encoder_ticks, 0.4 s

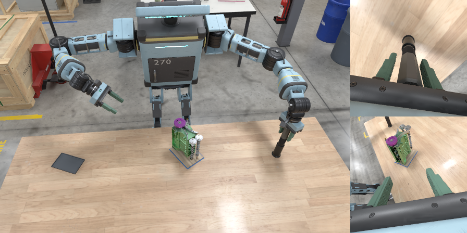R joints 83 89 -69 121 -49 48 -56, 405 -286 320, 28 77 -57, 94 -34 0, 70. L joints 97 59 -87 60 -91 82 -69, 538 542 168, 0 -1 -100, -94 -34 0, 50. Torso joints 474. Base. Camera 1338 -83 1191, -69 6 -72, 9 100 0
2994,3065,1266,3430,1491,2592,1410,70,3149,2718,1057,2734,1013,2978,1265,50,474,0,0,2048

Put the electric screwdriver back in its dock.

2994,3065,1267,3431,1488,2593,1414,70,3186,2729,1067,2751,1009,3024,1272,50,474,0,0,2048
